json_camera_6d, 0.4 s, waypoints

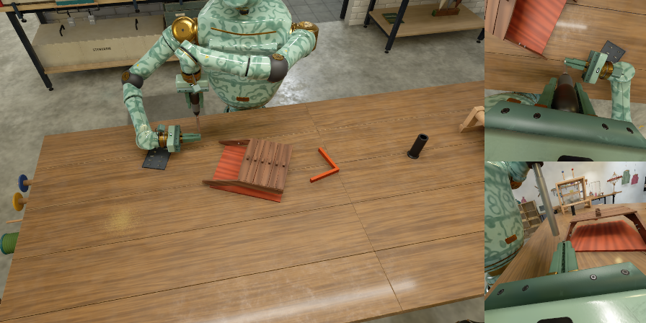R -181 -99 1377, 100 -6 3, 7 76 -64, 2. L -175 -214 1255, 0 64 77, -100 5 -5, 34. Base. Camera 1068, 0 -64 -77
{"right": {"position": [-0.181, -0.099, 1.377], "rotation": [-0.014, -0.643, -0.766, 0.067, 0.764, -0.642], "gripper": 0.002}, "left": {"position": [-0.175, -0.214, 1.255], "rotation": [0.072, 0.766, -0.639, -0.997, 0.054, -0.048], "gripper": 0.034}, "base": [0.000, 0.000, 0.000]}

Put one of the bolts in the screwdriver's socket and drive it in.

{"right": {"position": [-0.181, -0.100, 1.378], "rotation": [-0.002, -0.646, -0.763, 0.067, 0.762, -0.645], "gripper": 0.005}, "left": {"position": [-0.173, -0.201, 1.257], "rotation": [0.072, 0.764, -0.641, -0.997, 0.053, -0.049], "gripper": 0.000}, "base": [0.000, 0.000, -0.001]}
